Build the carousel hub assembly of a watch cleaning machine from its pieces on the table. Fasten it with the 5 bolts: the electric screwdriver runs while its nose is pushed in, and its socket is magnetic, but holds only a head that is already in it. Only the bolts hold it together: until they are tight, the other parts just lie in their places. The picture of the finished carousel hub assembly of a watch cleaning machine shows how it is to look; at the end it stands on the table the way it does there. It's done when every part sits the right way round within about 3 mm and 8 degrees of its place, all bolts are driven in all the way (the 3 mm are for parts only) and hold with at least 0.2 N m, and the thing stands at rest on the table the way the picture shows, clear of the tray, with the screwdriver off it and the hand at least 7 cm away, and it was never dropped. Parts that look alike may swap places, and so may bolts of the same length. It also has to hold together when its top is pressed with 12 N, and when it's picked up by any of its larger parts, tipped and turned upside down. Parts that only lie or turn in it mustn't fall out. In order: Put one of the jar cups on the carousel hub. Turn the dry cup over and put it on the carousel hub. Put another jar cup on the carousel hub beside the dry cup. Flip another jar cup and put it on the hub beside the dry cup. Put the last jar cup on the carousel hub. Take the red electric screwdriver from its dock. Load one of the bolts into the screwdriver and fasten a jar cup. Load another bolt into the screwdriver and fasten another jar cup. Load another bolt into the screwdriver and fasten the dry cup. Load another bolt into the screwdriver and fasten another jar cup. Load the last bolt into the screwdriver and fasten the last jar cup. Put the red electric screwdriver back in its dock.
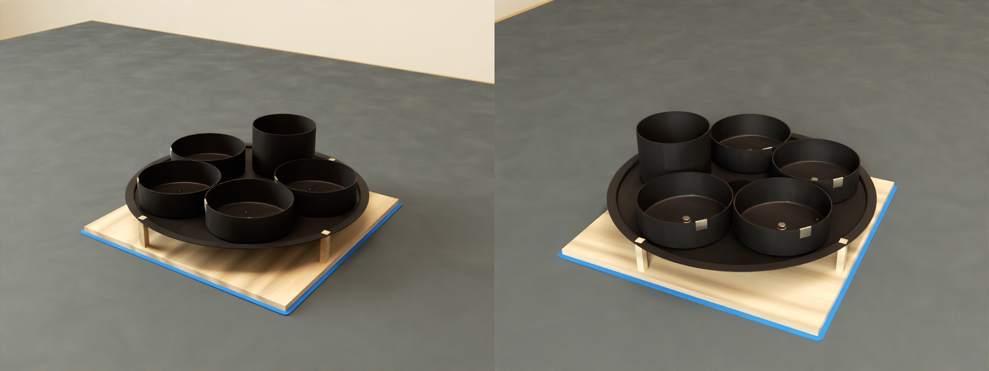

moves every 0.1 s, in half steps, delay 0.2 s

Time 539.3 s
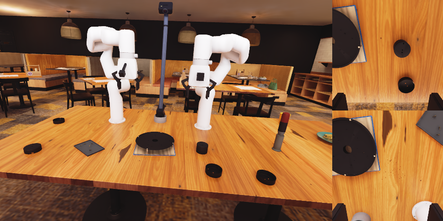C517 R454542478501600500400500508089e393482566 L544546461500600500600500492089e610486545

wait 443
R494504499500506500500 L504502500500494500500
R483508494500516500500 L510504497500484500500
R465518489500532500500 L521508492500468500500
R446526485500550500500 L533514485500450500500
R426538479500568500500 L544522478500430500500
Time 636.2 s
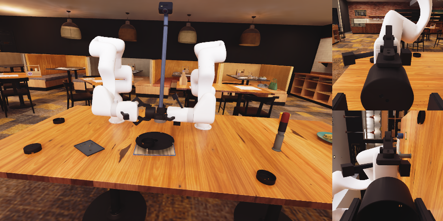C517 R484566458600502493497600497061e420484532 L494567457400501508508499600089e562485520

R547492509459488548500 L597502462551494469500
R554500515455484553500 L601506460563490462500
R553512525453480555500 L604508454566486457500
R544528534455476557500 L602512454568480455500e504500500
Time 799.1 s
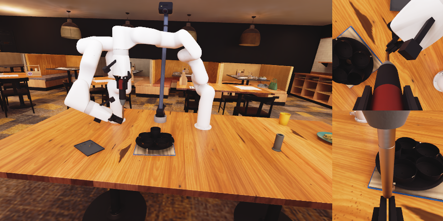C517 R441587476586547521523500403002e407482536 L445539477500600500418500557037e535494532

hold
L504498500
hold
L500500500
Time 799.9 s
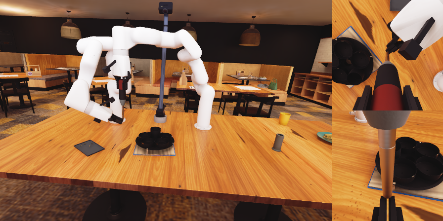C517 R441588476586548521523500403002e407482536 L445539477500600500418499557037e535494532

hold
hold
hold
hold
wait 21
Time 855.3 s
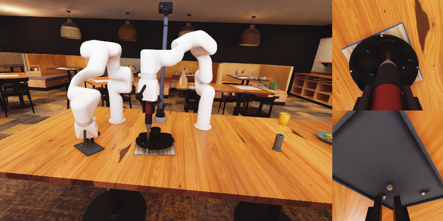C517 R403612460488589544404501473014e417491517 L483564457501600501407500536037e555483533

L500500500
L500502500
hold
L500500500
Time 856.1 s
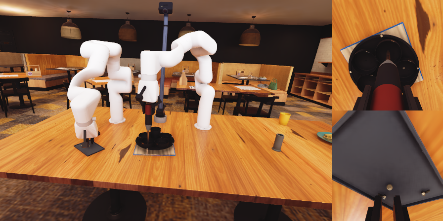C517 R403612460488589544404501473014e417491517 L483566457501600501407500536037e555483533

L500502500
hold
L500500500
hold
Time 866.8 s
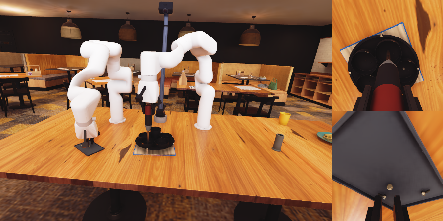C517 R403612460488589544404501473014e417491517 L483566457501600501407500536037e555483533

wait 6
L502504500
L502506500
L502508502
L502510502
L502512502
L502512502
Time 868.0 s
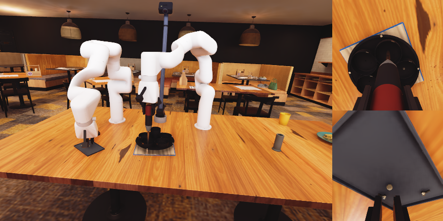C517 R403612460488589544404501473014e417491517 L484567457500600501407500536037e555483533

L502514504e492502505
L504514504
L502516504
hold
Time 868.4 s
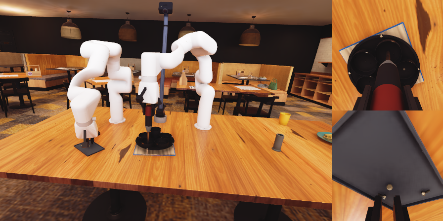C517 R403612460488589544404501473014e417491517 L484567457500600501407500536037e555483533

hold
hold
hold
hold
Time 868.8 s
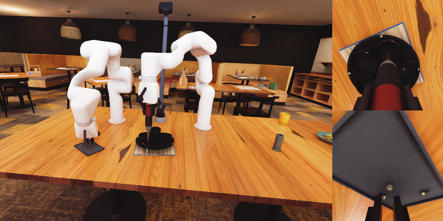C517 R403612460488589544404501473014e417491517 L484567457500600501407500536037e554483534

hold
hold
R498504500
R496508500
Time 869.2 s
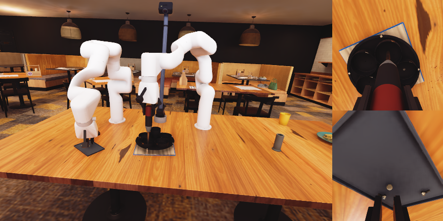C517 R403612460488589544404501473014e417491517 L484568457500600501407500536037e554483534

R496508500
R498506500
R500504500
R500504500
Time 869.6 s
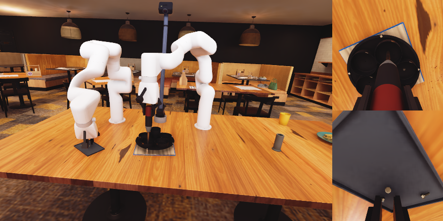C517 R402614460488589544404501473014e417492516 L484568457500600500407500536037e554483534

R500504500
R500506498
hold
R500504500
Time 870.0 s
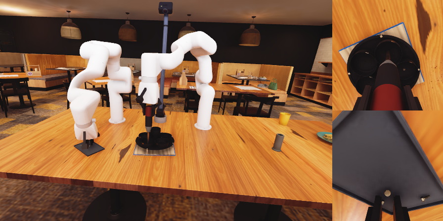C517 R402614460488589544404501473014e417492516 L484568457500600500407500536037e554483534

R500504500
R500506500500500500486
hold
L502512504
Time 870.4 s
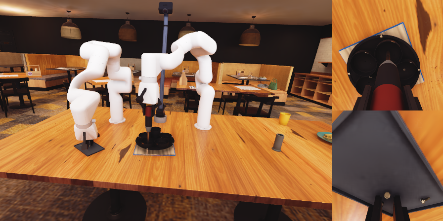C517 R402615460488589544404501473014e417492515 L484568457500600500407500536037e554483534

L504510504
hold
hold
L502510502
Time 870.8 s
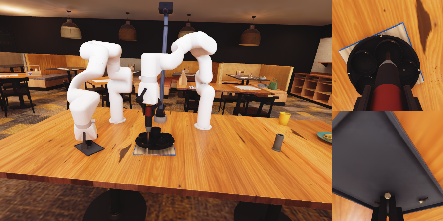C517 R402615460488589544404500473002e417492515 L484568457500600500407500536036e555483534

hold
hold
hold
hold
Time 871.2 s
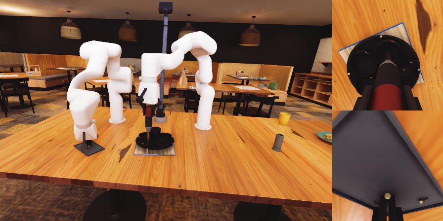C517 R402615460488589544404500473002e417492515 L484568457500600500407500536036e555483534

hold
hold
hold
hold
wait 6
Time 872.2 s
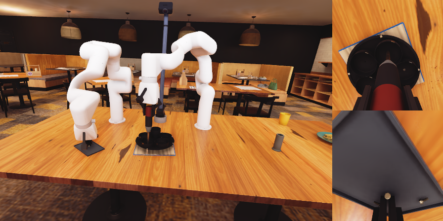C517 R402615460488589544404500473002e417492515 L484568457500600500407500536036e555483534

hold
hold
hold
hold
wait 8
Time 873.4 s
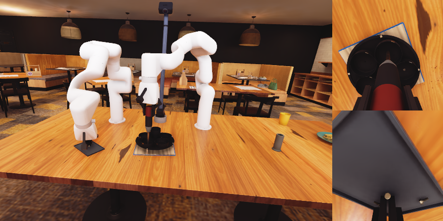C517 R402615460488589544404500473002e417492515 L484568457500600500407500536036e555483534

R502496504 L502502502
R502486504 L502494502
R502464502500498498500 L504476502
R504448502499496494500 L504456502
R513440507496490480500 L500426500
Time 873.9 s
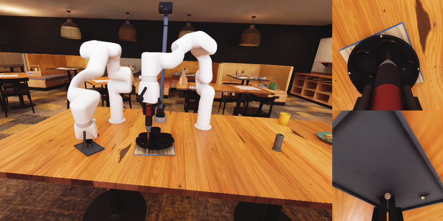C517 R402614460488589544404501473002e417492516 L484567457500600500407500536036e555483534

R521442514493480467500 L494416503
R532450517485470453500 L485418510
R540464522482464443500 L470426517
R547472530476458438500 L451440535
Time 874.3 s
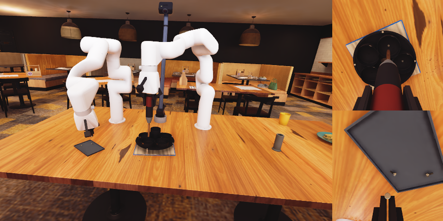C517 R406600462500592538409516462002e415486526 L484553458501600501407500536036e557482534

R551474529466456437500 L439452550
R553480531462458441500 L431462557
R551480529456458442500 L424466560502500498500
R549482527451460447500 L423470560
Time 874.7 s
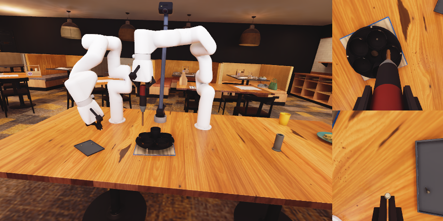C517 R416594468531592524440539430001e411481541 L473542466501600501407500536036e555483535

R549488531447462449500 L425472560
R553488529447468455500 L437478550e457520508
R555488525450474461500 L448490541
R552488515461482474500 L463502530
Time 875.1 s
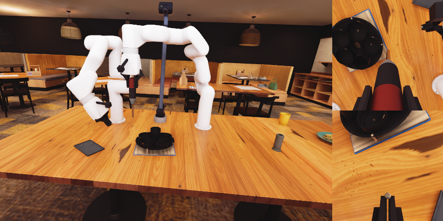C517 R427591474560580506477524406002e410479554 L457536479502600502407501536036e545487535

R549488511472488483500 L476504520502500500500
R539488504485494491500 L489510509
R528492503 L496510502
R516494500500500498500 L500506500
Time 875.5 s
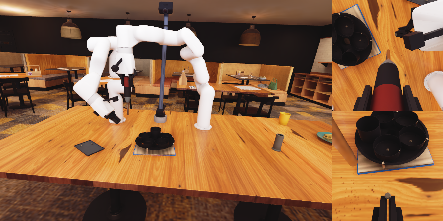C517 R438588478573568495492501400002e409479561 L450536486503600503407501536036e539490536

hold
hold
hold
hold
hold
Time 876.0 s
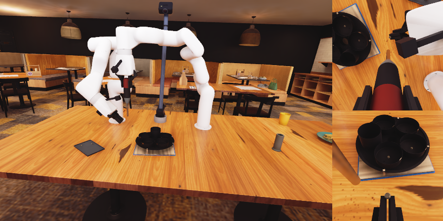C517 R441587478574567494492500400002e409479563 L450538486502600503407501536036e539490537

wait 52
L498498496
L495498492
L492498485
L490496479500498500500
L487496475500496500500
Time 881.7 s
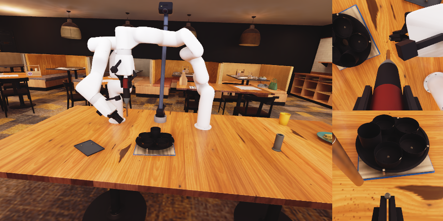C517 R441587478574567494492500400002e409479563 L449538484503600503407501536036e538491536

L485496473
L486498475500498500500
L490500481
L495500488
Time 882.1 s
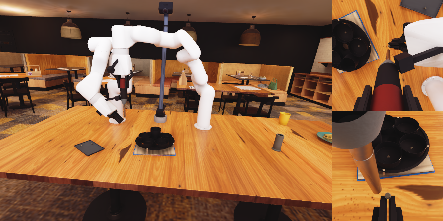C517 R441587478574567494492500400002e409479563 L446538479502600503406501534036e533495533

R498498500
L500500498
L500502500
L500500500
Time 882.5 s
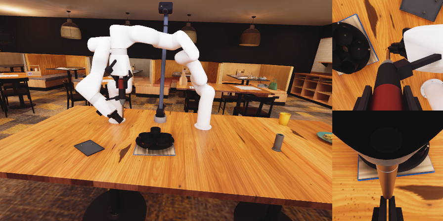C517 R441587478574567494492500400002e409479563 L445538477502600503406501534036e531497530

L500500500
L502500500
L504500500
R500500500 L502498502
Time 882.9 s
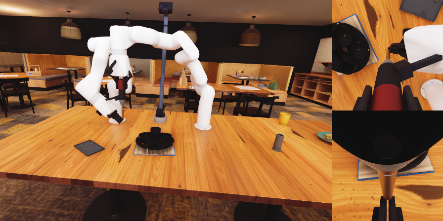C517 R441587478574567494492500400002e409479563 L445539477502600503406501534036e531497530

hold
L498498500
hold
hold
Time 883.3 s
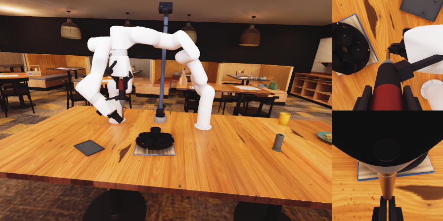C517 R441587478574567494492500400002e409479563 L445539477502600503406501534036e531496531

L502496498
hold
L504498500
hold
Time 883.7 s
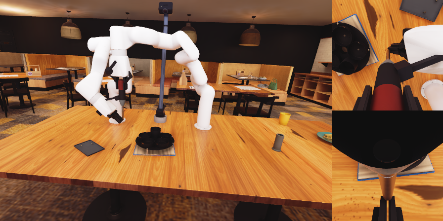C517 R441587478574567494492500400002e409479563 L445539477502600503406501534036e531497531

hold
L500500500
hold
hold
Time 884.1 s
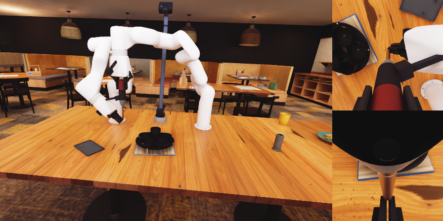C517 R441587478574567494492500400002e409479563 L445539477502600503406501534036e531496531

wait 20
R500500500500500500514
R500500500500500500508
hold
hold
hold
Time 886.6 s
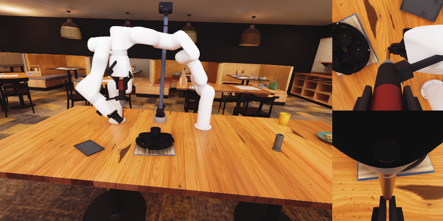C517 R441587478574567494492500400008e409479563 L445539477502600503406501534036e531496531

hold
hold
R492502501 L500494502
R484502502 L502492502
R473498493496498504500 L512492503
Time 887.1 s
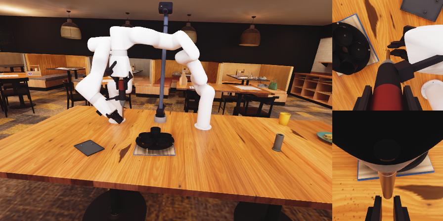C517 R441587478574567494492500400014e409479563 L445539477502600503406501534036e531497531

R464494483491496513497 L527494505
R460480464486492521500 L547498507
R458470444479486532500 L565504512
R455464426474480545500 L584512514500498500500
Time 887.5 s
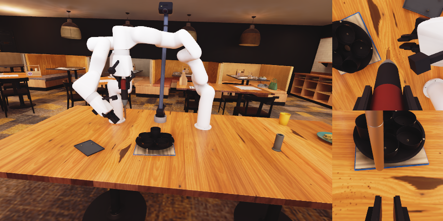C517 R434586475570571493494496400013e409479563 L449538478502600503406501534036e534494532

R452466416475476551500 L596516521
R438480420475474555500 L602516520
R419504434477472556500 L602516520
R407534455482472558500 L594522519
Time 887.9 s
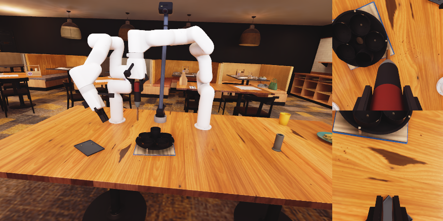C517 R424579459545588487514479403011e410479562 L468542481502600502406501533036e553483537

R405554479486472558500 L580528516
R410568501490470559500 L564540514
R417574512492470559500 L547548509e550502495
R434578519497472551500 L527552505
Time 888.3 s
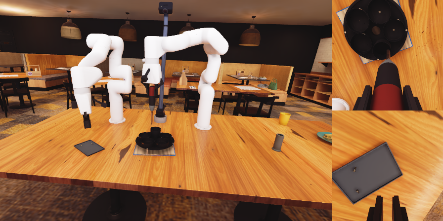C517 R406586451513597482540478411011e411479555 L485547485502600503406501533036e575479538

R448580521500478542500 L510544503
R468574517499486528500 L502532500
R483564512500492516500 L498518498
R490544505 L498506498
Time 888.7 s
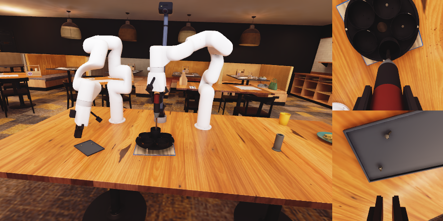C517 R390603454478595479563497422011e410480547 L492559486502600503406501533036e582479538

R498528500500498502500
R500514500
R500506500
hold
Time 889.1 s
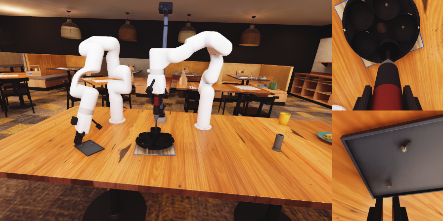C517 R388612455474594478565500424011e408482537 L492561486502600503406501533036e581479538

hold
hold
hold
hold
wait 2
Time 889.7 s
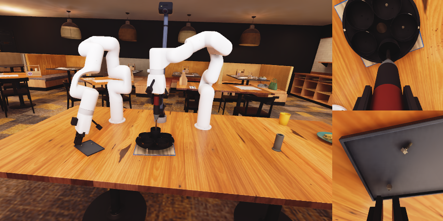C517 R388612455474594478565500424011e408482537 L492561486502600503406501533036e581479538

hold
hold
hold
hold
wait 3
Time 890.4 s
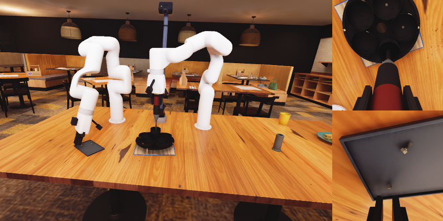C517 R388612455474594478565500424011e408482537 L492561486502600503406501533036e581479538

hold
hold
hold
hold
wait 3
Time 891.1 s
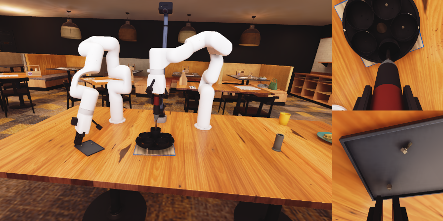C517 R388612455474594478565500424011e408482537 L492561486502600503406501533036e581479538

hold
hold
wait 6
L500498500
L500502500
